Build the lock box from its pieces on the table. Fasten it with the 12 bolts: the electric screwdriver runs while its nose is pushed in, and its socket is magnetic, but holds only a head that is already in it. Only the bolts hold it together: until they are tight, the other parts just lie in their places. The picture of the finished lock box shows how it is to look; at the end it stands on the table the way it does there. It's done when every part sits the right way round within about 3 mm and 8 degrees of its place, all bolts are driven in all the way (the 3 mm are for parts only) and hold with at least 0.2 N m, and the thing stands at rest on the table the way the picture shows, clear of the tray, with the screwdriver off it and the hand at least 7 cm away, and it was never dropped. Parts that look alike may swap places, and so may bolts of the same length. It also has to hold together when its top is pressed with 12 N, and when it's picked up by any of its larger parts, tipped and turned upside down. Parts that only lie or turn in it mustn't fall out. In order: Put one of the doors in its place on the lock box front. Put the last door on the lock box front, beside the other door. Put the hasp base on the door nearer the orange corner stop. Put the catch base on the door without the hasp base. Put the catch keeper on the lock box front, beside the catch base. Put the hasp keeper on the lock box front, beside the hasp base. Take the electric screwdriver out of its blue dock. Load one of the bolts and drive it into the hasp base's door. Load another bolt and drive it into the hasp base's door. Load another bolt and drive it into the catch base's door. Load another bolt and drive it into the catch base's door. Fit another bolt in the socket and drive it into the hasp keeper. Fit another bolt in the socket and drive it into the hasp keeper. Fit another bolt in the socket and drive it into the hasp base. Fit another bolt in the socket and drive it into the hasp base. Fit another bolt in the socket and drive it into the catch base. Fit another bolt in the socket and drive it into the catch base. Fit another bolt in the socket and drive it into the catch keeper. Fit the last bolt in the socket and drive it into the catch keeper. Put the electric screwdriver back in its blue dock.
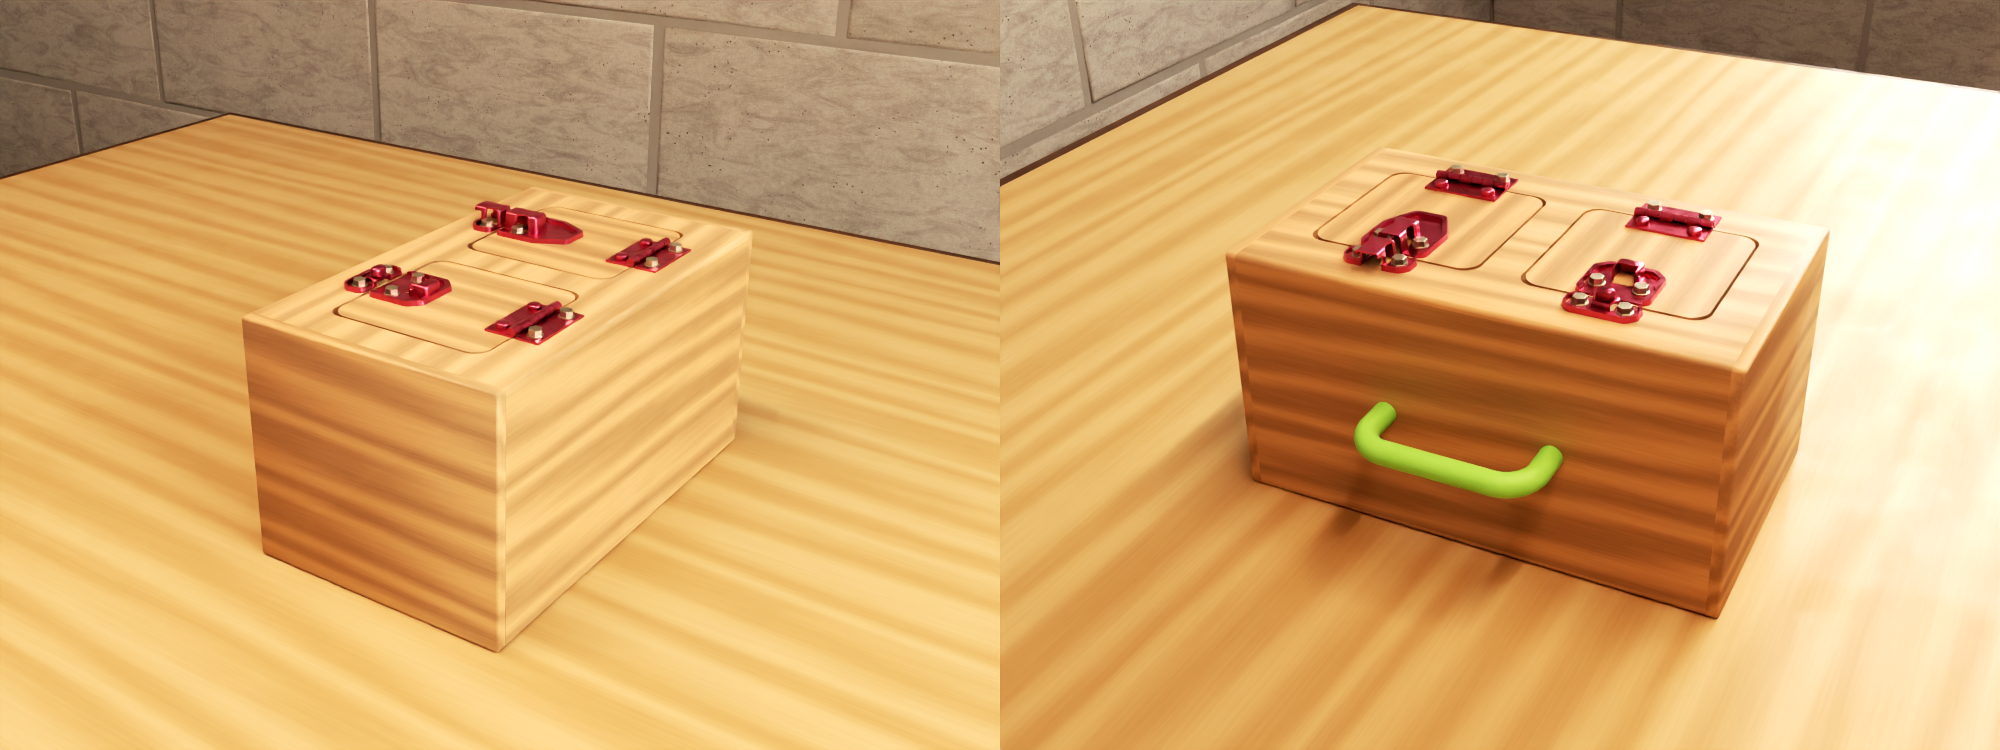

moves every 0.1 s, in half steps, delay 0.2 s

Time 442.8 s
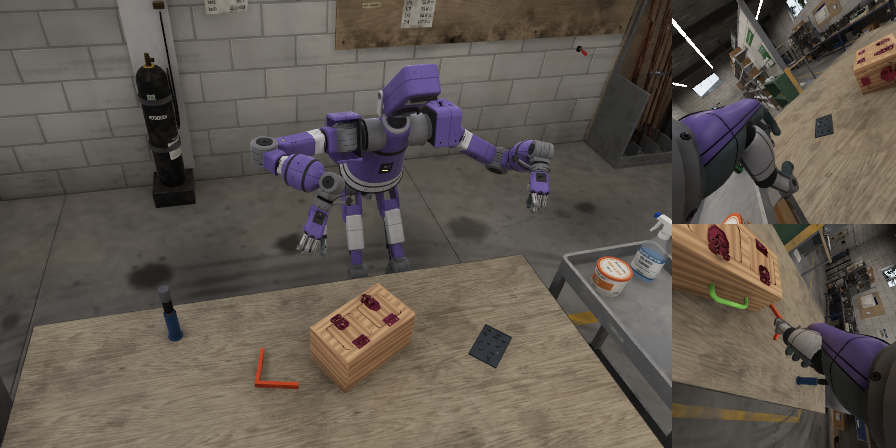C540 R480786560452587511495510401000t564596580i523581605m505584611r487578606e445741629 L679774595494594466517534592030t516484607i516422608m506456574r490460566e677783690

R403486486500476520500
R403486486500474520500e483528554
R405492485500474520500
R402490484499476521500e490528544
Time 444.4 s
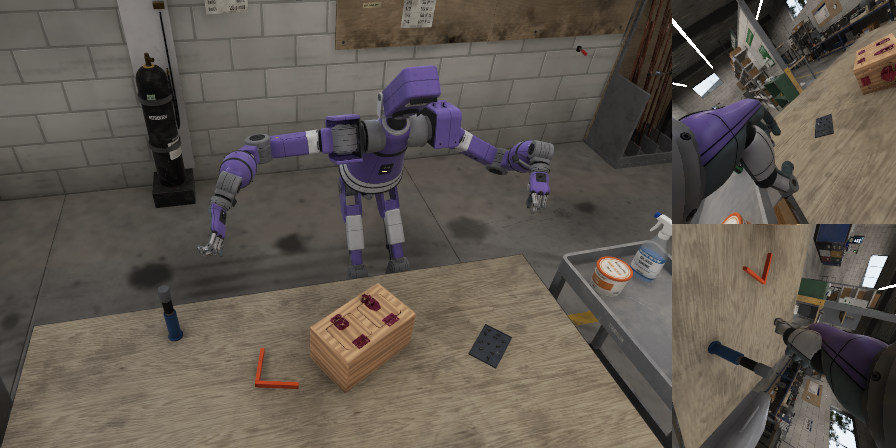C540 R396775543423546456556516419000t564596580i523581605m505584611r487578606e439754653 L679774595494594466517534592030t516484607i516422608m506456574r490460566e678783689

R467498495497492508500
R485496496
hold
R500500500
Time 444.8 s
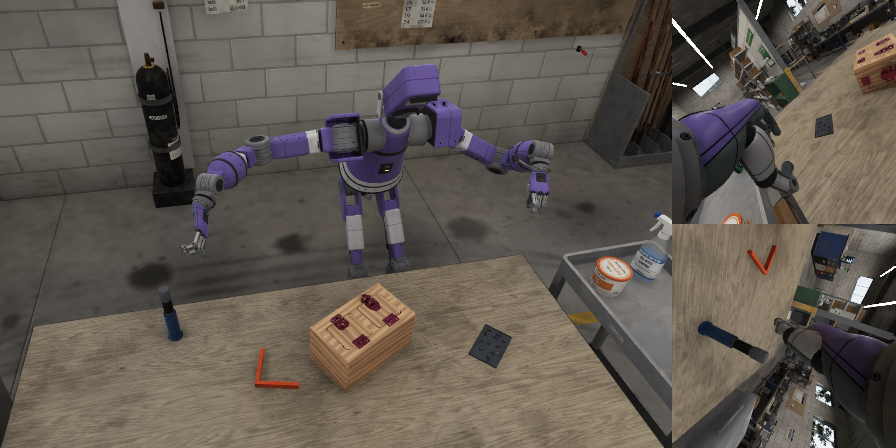C540 R386773541424539448561517423000t564596580i523581605m505584611r487578606e439753650 L679774595495594466517534592030t516484607i516422608m506456574r490460566e677783689

hold
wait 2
B502498500
B508493501
B517485502
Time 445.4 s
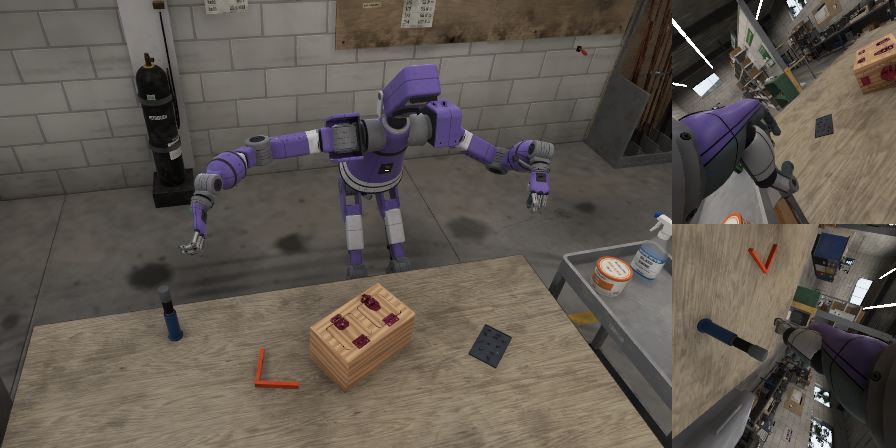C540 R386773541424539448561517423000t564596580i523581605m505584611r487578606e439753649 L679774595495594466517534592030t516484607i516422608m506456574r490460566e677783689

B526477502
B533472502
B535470503
B534471503
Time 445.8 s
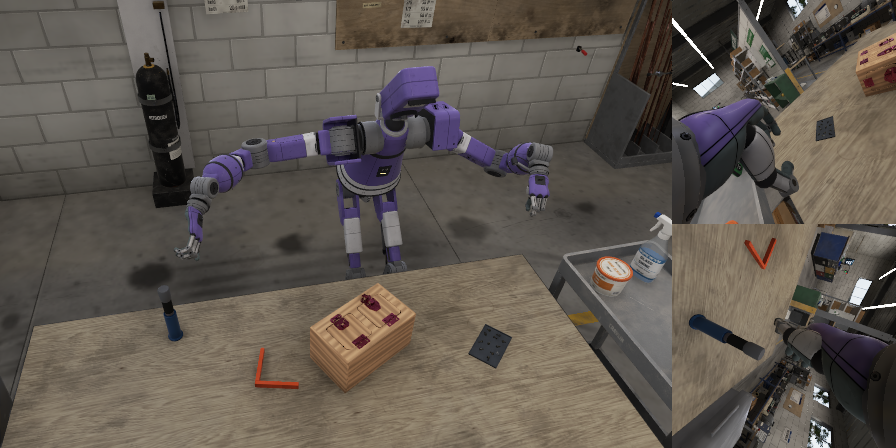C540 R382773531424539448562517423000t564596580i523581605m505584611r487578606e433753637 L674774586495594466516534592030t516484607i516422608m506456574r490460566e671783678

B530474503
B525479502
B517486501
B507494500
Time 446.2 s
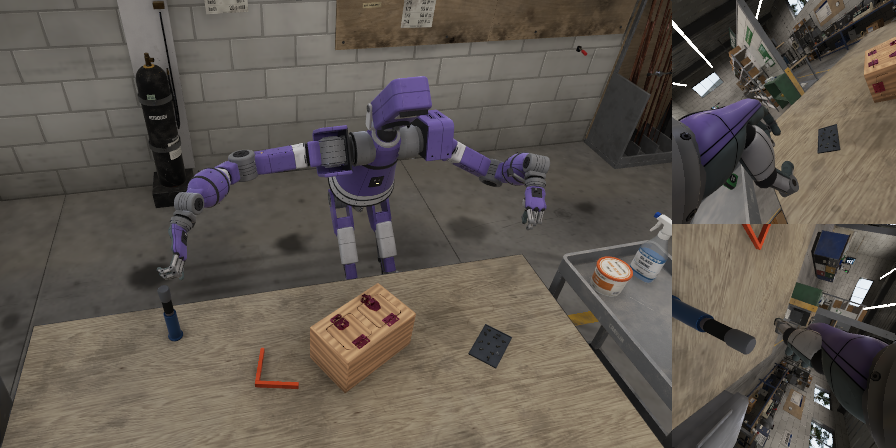C540 R375773512425539447562517424000t564596580i523581605m505584611r487578606e426753620 L667774570495594466516534593030t516484607i516422608m506456574r490460566e664783663

hold
hold
hold
hold
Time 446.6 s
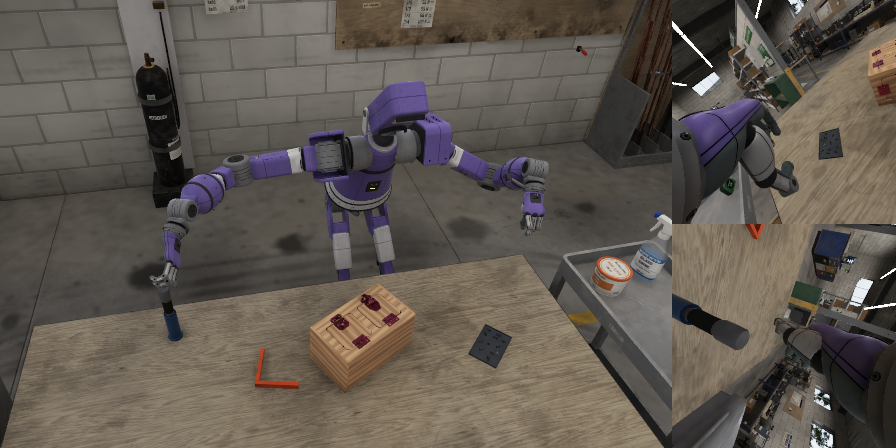C540 R373773509425539447562517424000t564596580i523581605m505584611r487578606e425753618 L665774567495594466516534593030t516484607i516422608m506456574r490460566e663783661

hold
hold
hold
hold
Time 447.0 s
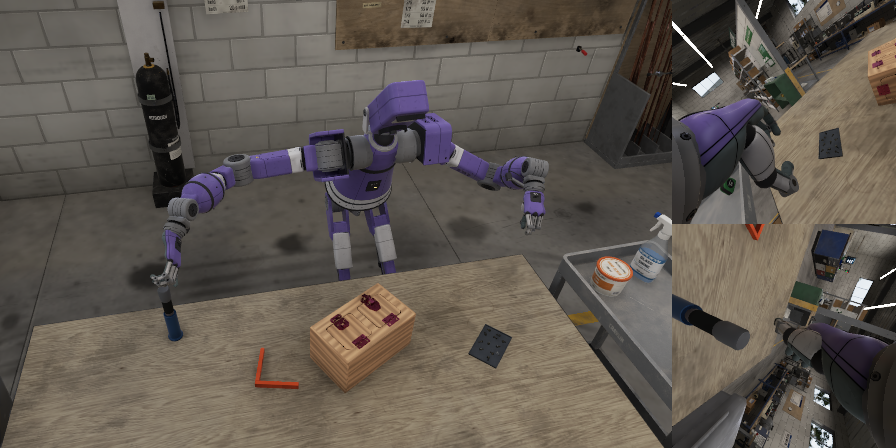C540 R373773509425539447562517424000t564596580i523581605m505584611r487578606e425753618 L665774567495594466516534593030t516484607i516422608m506456574r490460566e663783661

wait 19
R498504501
R496510502
R492522502
R490536502e500496500
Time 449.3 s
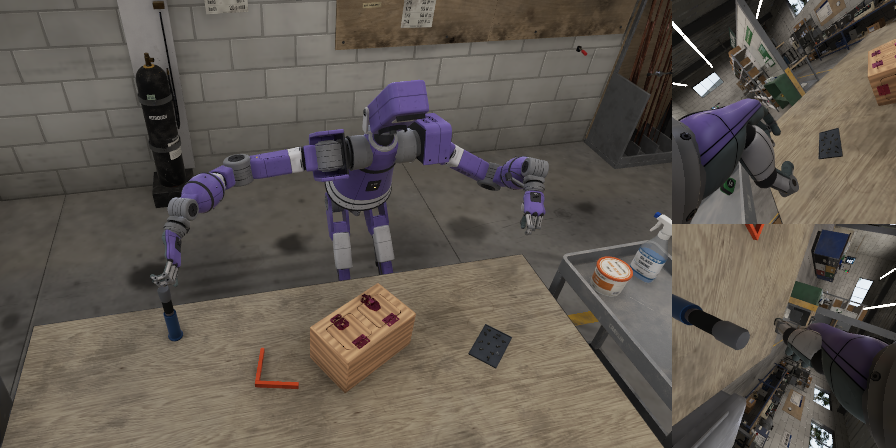C540 R373773509425539447562517424000t564596580i523581605m505584611r487578606e425753618 L665774567495594466516534593030t516484607i516422608m506456574r490460566e663783661

R487546501
R486548502
R488540503
R490528502
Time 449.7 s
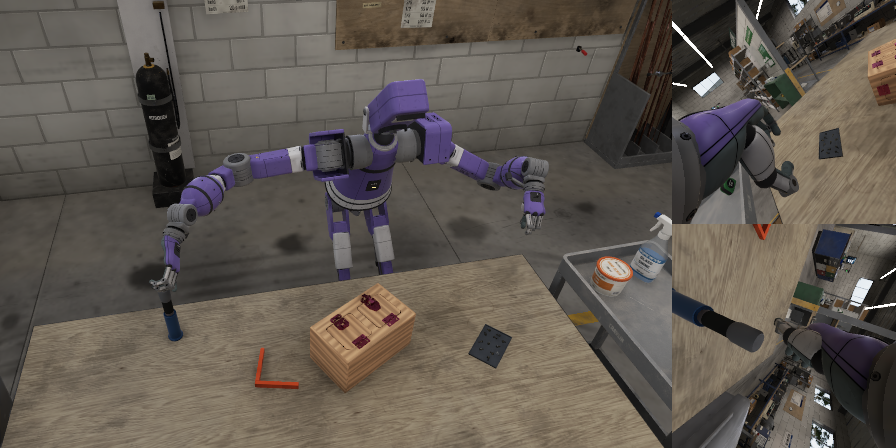C540 R371782509425539447562517424000t564596580i523581605m505584611r487578606e425753617 L665774567495594466516534593030t516484607i516422608m506456574r490460566e663783661

R494514501e500494496
R498506501
hold
hold
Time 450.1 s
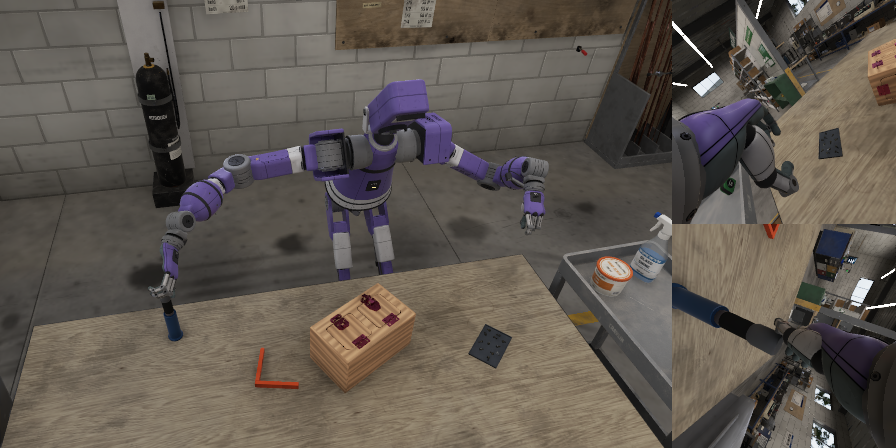C540 R369787509425539447563517424000t564596579i523581605m505584611r487578606e425753616 L665774567495594466515534593030t516484607i516422608m506456574r490460566e663783661

hold
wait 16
R500502500
R502506499
R502508499
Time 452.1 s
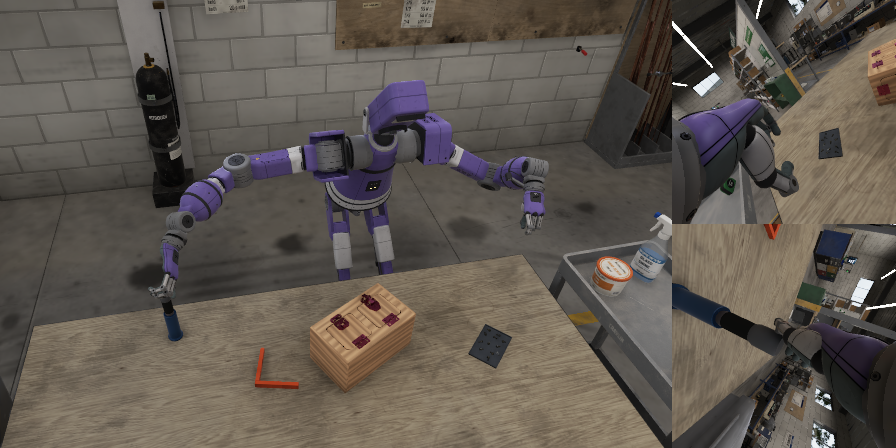C540 R369787510425539447563517424000t564596579i523581605m505584611r487578606e425753616 L665774567495594466516534593030t516484607i516422608m506456574r490460566e663783661

R500510500
R500510500
R500510500
R500510500
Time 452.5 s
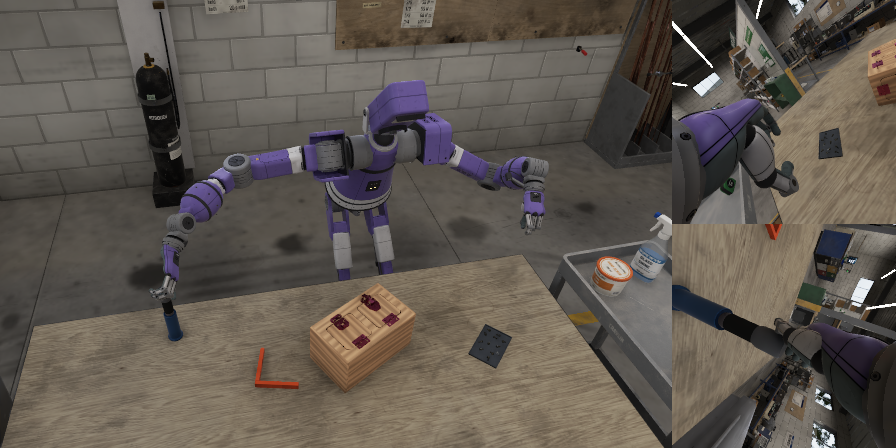C540 R369789509425539447562517424000t564596579i523581605m505584611r487578606e425753616 L665774567495594466516534593030t516484607i516422608m506456574r490460566e663783661

R500510500e499496498
R502512499
R502512499
R500508500
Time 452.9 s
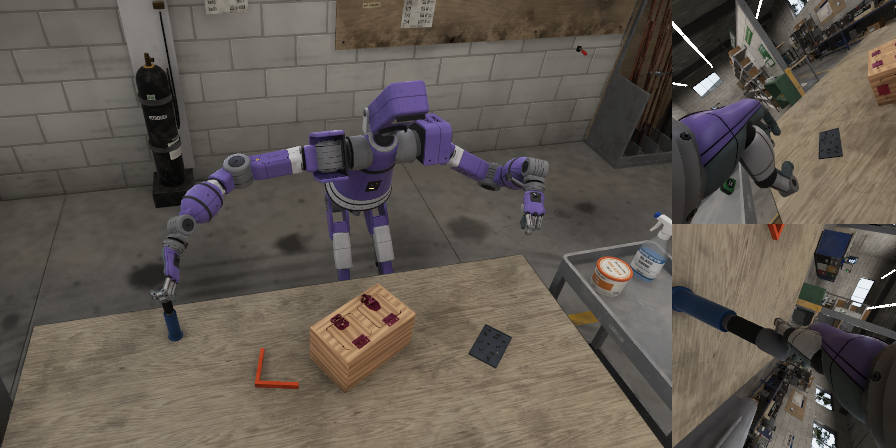C540 R369792510425540447563517424000t564596579i523581605m505584611r487578606e425753615 L665774567495594466515534593030t516484607i516422608m506456574r490460566e663784661

R500512500
R500512500
R502510499e502496495
R500508500
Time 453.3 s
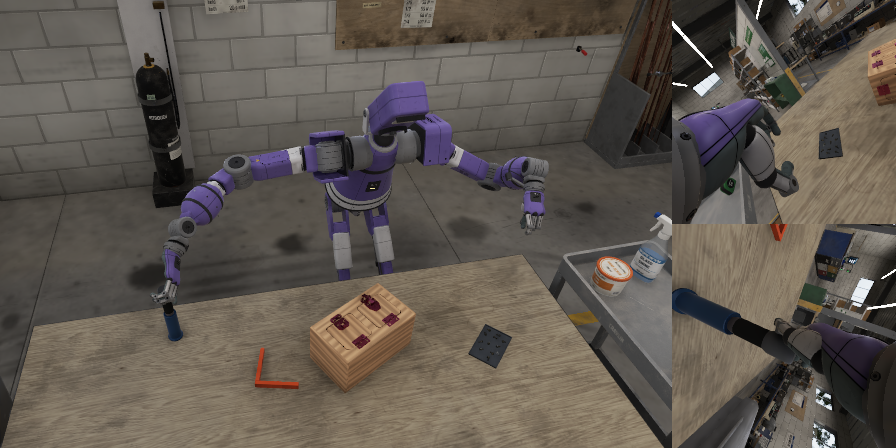C540 R369794509425539447562517424000t564596579i523581605m505584611r487578606e426753615 L665774567495594466516534593030t516484607i516422608m506456574r490460566e663783661

hold
R498506501
hold
hold
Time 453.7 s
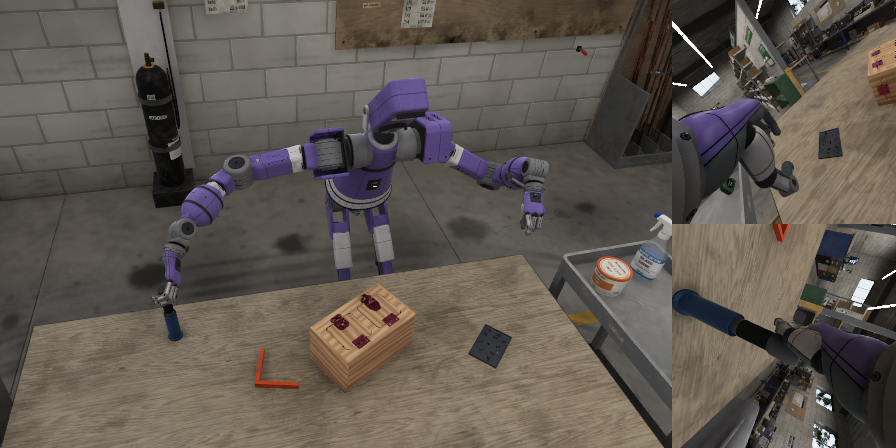C540 R369795509425539447562517424000t564596579i523581605m505584611r487578606e426753614 L665774567495594466516534593030t516484607i516422608m506456574r490460566e662783661

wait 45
R500498500
R500494500
R500488500
R501478502
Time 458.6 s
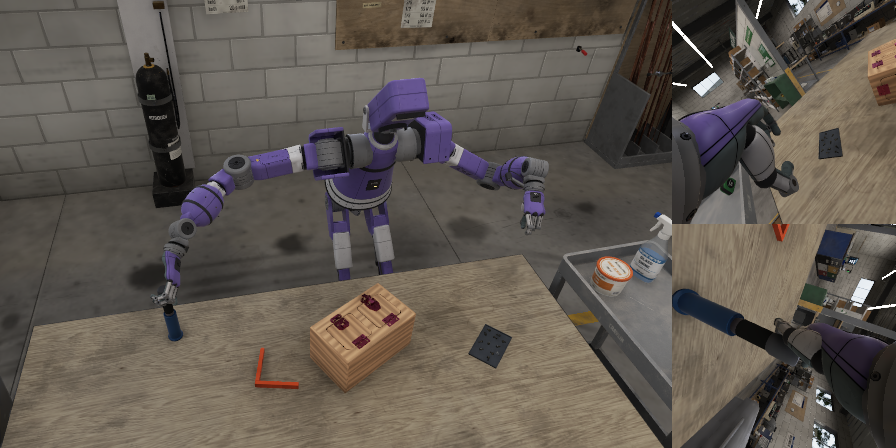C540 R369794509425539447563517424000t564596579i523581605m505584611r487578606e426753614 L665774567495594466516534593030t516484607i516422608m506456574r490460566e662783661

R503468501
R500462500
R500454500
R500446500
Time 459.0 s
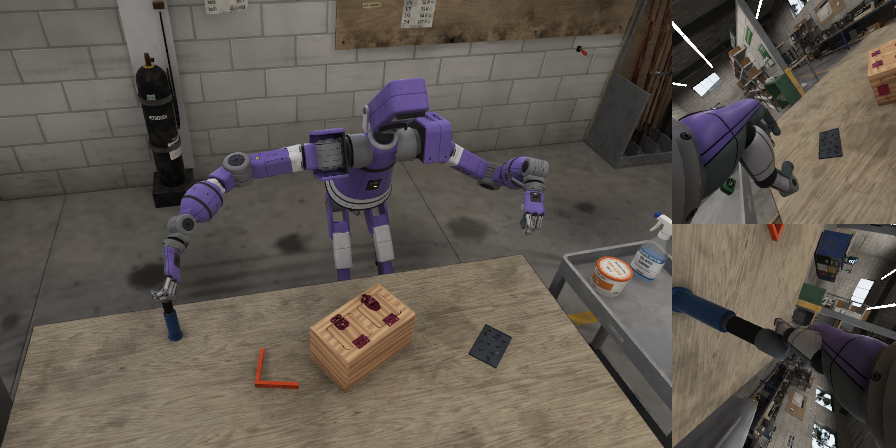C540 R369788509425539447563517424000t564596580i523581605m505584611r487578606e425751616 L665774567495594466516534593030t516484607i516422608m506456574r490460566e662783661

R500442500
R500440500
R498448501
R498464501
